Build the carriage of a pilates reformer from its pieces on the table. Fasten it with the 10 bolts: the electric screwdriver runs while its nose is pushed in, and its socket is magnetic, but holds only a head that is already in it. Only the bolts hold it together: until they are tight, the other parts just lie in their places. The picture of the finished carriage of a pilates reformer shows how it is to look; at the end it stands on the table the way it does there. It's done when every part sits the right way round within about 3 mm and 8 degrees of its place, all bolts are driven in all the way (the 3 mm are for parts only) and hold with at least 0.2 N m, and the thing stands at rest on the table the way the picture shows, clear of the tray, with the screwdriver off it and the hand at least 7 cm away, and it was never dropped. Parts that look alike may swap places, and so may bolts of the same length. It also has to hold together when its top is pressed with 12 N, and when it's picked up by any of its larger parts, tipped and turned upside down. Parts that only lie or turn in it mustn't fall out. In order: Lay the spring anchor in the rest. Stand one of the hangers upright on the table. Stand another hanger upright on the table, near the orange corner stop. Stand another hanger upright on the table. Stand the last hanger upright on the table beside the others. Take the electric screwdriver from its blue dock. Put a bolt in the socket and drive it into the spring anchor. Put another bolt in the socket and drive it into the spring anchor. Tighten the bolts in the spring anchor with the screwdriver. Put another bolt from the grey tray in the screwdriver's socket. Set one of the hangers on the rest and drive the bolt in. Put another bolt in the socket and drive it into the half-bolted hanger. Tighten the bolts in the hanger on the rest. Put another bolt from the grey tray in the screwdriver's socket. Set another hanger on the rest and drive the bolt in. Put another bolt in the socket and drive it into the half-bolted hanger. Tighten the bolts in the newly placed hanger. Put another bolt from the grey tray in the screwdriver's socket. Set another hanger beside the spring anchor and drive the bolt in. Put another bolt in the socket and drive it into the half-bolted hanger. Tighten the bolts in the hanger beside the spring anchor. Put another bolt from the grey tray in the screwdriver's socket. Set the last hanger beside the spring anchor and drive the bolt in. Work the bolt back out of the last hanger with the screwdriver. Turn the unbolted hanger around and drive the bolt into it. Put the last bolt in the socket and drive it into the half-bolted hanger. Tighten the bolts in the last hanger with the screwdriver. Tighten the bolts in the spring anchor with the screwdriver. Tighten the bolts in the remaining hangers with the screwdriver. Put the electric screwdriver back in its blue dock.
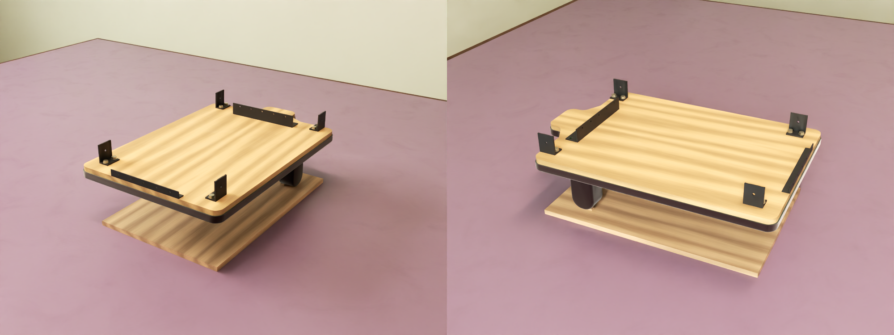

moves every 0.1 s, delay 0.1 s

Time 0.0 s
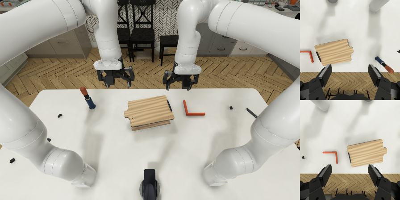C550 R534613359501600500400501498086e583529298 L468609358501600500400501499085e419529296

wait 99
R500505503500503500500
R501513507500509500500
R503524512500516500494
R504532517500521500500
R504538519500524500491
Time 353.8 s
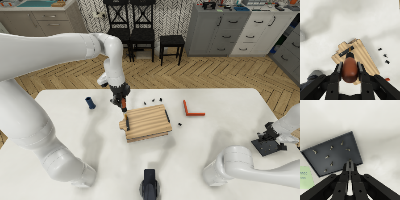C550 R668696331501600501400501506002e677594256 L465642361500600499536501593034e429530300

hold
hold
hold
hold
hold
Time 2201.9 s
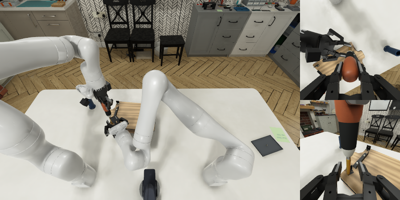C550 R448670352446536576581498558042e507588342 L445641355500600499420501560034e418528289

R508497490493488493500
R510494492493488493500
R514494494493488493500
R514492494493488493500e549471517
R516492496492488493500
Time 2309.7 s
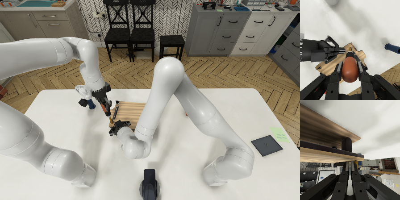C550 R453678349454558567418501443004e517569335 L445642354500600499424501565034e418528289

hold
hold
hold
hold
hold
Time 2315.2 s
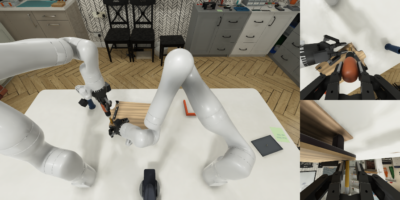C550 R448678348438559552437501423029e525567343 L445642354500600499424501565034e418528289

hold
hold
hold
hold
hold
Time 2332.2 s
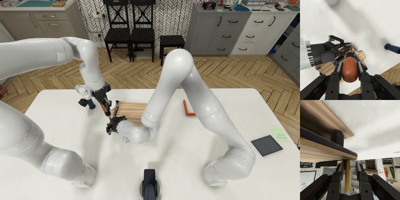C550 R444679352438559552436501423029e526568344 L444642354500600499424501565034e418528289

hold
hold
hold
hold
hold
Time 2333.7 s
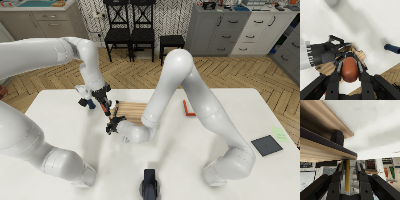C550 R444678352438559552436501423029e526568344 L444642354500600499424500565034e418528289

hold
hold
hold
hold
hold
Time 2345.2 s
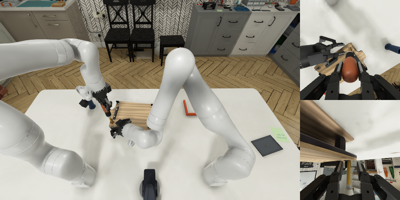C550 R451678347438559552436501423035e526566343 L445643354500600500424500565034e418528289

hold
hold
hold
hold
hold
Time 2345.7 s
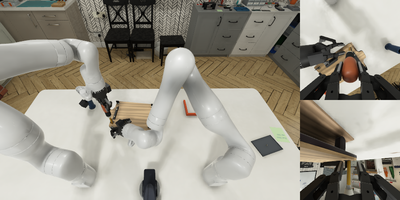C550 R451678347438559552436501423035e526566343 L445643354500600500424500565034e418528289

hold
hold
hold
hold
hold
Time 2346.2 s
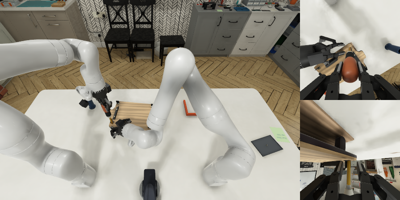C550 R451678347438559552436501423035e526566343 L445643354500600500424500565034e418528289

L500507499
hold
hold
L500505499
L500502500
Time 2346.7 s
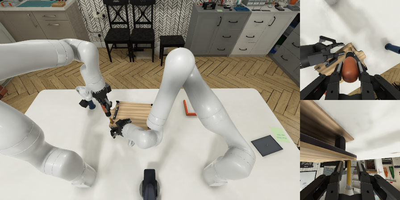C550 R451678347438559552436501423035e526566343 L445643354500600500424500565034e418528289

L500500499
L500500499
L500499500
L500499500
hold
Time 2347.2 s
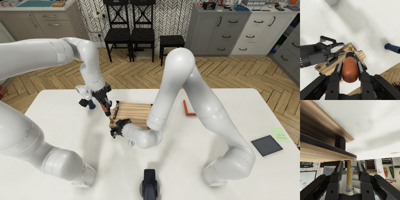C550 R451678347438559552436501423035e526566343 L445642354500600500424500565034e418528289

hold
hold
hold
hold
hold
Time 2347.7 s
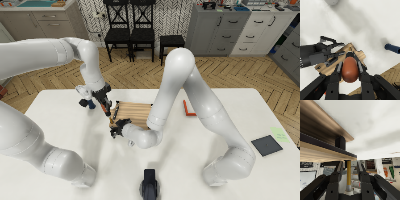C550 R451678347438559552436501423035e526566343 L445642354500600499424500565034e418528289

hold
hold
hold
hold
hold
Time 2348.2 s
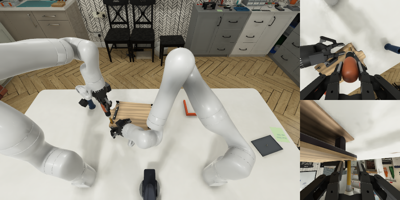C550 R451678347438559552436501423035e526566343 L445642354500600499424500565034e418528289

hold
hold
hold
hold
hold
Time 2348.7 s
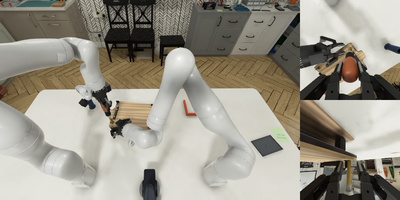C550 R451678347438559552436501423035e526566343 L445642354500600499424500565034e418528289

hold
hold
hold
hold
hold
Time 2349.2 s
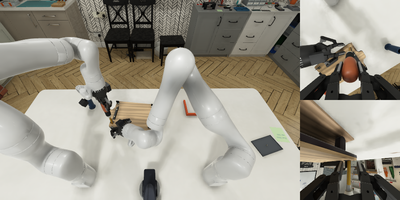C550 R451678347438559552436501423035e526566343 L445642354500600499424500565034e418528289

hold
hold
hold
hold
hold
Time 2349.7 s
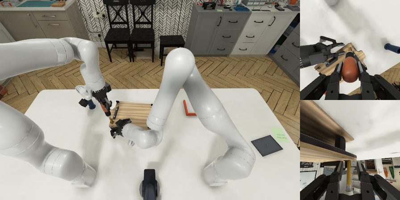C550 R451678347438559552436501423035e526566343 L445642354499600499424500565034e418528289

hold
hold
hold
hold
hold
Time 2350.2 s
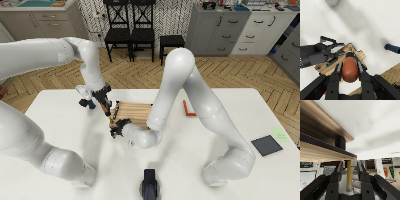C550 R451678347438559552436501423035e526566343 L445642354500600499424500565034e418528289

hold
hold
hold
hold
hold
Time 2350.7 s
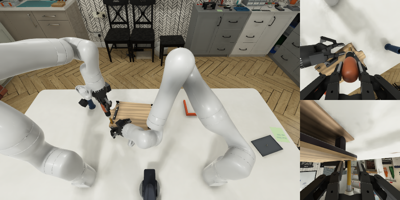C550 R451678347438559552436501423035e526566343 L445642354500600499424500565034e418528289

hold
hold
hold
hold
hold
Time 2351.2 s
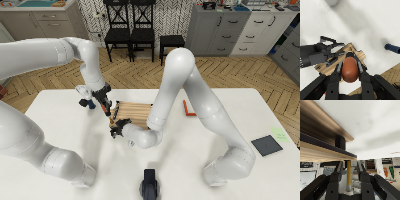C550 R451678347438559552436501423035e526566343 L445642354500600499424500565034e418528289

hold
hold
hold
hold
hold
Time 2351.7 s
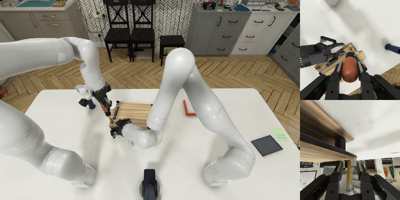C550 R451678347438559552436501423035e526566343 L445642354500600499424501565034e418528289

hold
hold
hold
hold
hold
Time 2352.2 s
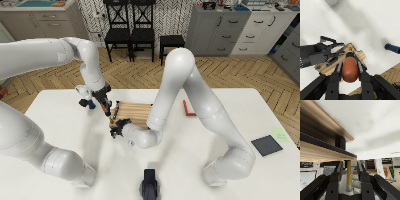C550 R451678347438559552436501423035e526566343 L445642354500600499424501565034e418528289

hold
hold
hold
hold
hold
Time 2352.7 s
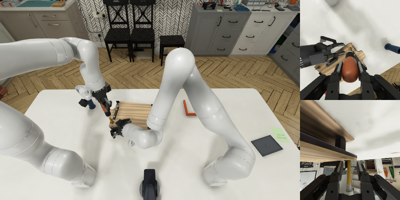C550 R451678347438559552436501423035e526566343 L445642354500600499424500565034e418528289

hold
hold
hold
hold
hold
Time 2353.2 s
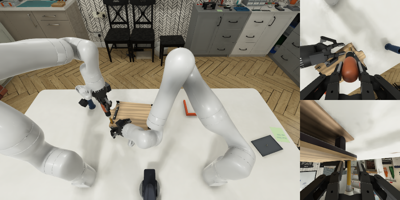C550 R451678347438559552436501423035e526566343 L445642354500600499424501565034e418528289

hold
hold
hold
hold
hold
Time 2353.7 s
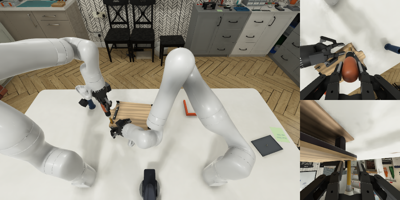C550 R451678347438559552436501423035e526566343 L445642354500600499424500565034e418528289

hold
hold
hold
hold
hold
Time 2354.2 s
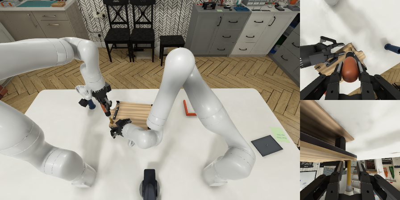C550 R451678347438559552436501423035e526566343 L445642354500600499424500565034e418528289

hold
hold
hold
hold
hold
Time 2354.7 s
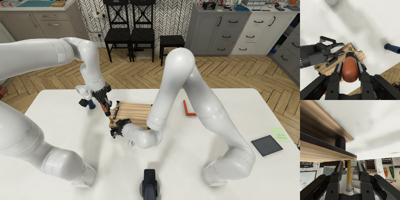C550 R451678347438559552436501423035e526566343 L445642354499600499424500565034e418528289

hold
hold
hold
hold
hold
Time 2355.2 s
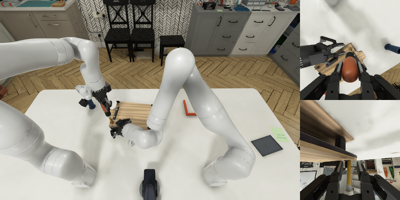C550 R451678347438559552436501423035e526566343 L445642354499600499424500565034e418528289

hold
L500500500499499499500
L500500500500496499500
L500499500500492500500
L500499501500491500500
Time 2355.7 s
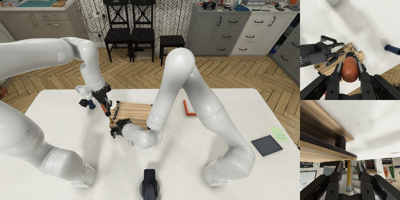C550 R451678347438559552436501423035e526566343 L445642354500600499421501562034e418528289

L500498501500493499500
L500497500500500499500
L500497500500505499500
L500496500500501500500
L501496500499495499500
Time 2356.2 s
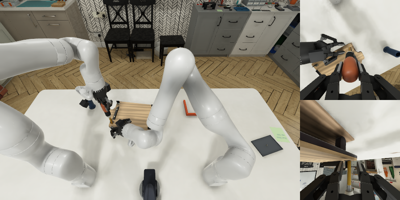C550 R451678347438559552436501423035e526566343 L445642354500600499419500559034e418528289

L501496500500500499500
L500496500500506499500
L500496500501503499500
L500497500501497499500
L500497500501496500500
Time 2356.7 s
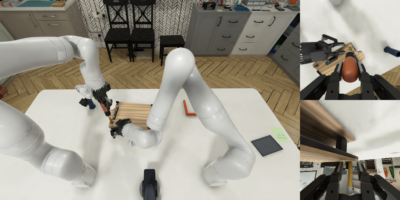C550 R451678347438559552436501423035e526566343 L445641354500600498419501559034e418528289

hold
hold
hold
hold
hold
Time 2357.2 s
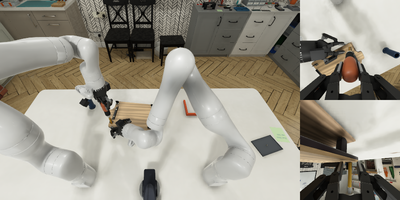C550 R451678347438559552436501423035e526566343 L445641354499600499418500557034e418528289

hold
hold
hold
hold
hold
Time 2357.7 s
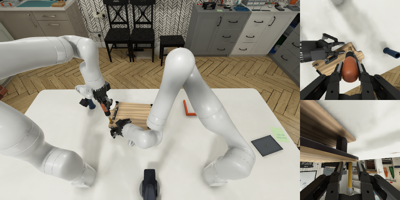C550 R451678347438559552436501423035e526566343 L445641354500600498418501557034e418528289

hold
hold
hold
hold
hold
